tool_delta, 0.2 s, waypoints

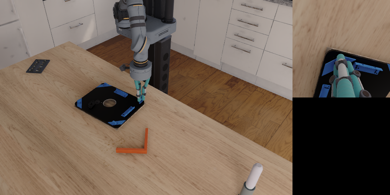R -32 827 992, -2 100 0, 42 0 -91, 10. Base. Camera 1651, 0 64 77, 100 0 0

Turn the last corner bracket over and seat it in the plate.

R500501500500500500497 B500501500
